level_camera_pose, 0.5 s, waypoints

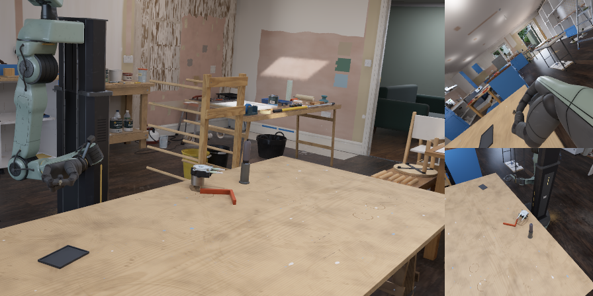R -497 501 1509, 33 28 -90, -94 0 -35, 0, tips 22 47 128, 25 64 131, 9 54 76, -14 52 67. Base. Camera 615, 1 22 98, 100 -7 0
R376625627533528410406500465000t500500500i500500500m500500500r500500500 B500500500

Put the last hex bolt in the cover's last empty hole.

Rt500506497i501494497 B395500501
